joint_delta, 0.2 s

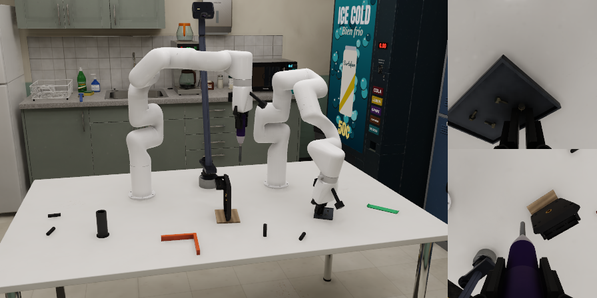R joints 36 1 24 89 -1 90 10, 307 79 388, -1 -1 -100, 75 -66 0, 35. L joints 6 15 -15 133 8 47 2, 441 387 33, -24 -7 -97, 30 -95 0, 7. Camera 1999 -380 785, -94 21 -28, 22 98 0

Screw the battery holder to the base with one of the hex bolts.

R500500500498500502500465 L500502500500501498500502
